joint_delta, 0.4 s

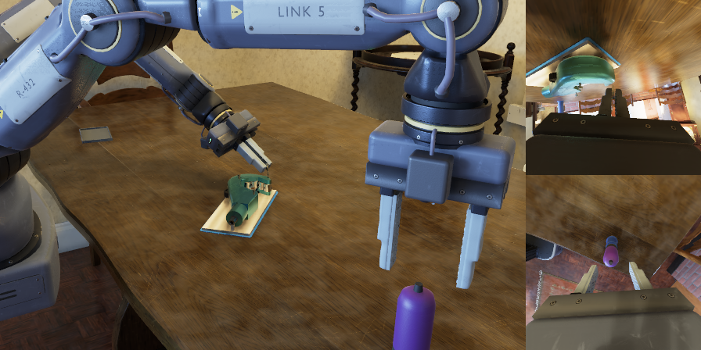R joints 50 37 -8 32 -7 94 -87, 362 -707 240, 0 -1 -100, 50 -86 0, 58. L joints 0 60 8 81 57 29 45, 618 -35 66, 31 -77 -55, 95 22 22, 6. Torso joints 456. Base. Camera -16 -1023 511, 50 78 -37, 84 -54 1

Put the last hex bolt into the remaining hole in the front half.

L500503501498500500499494
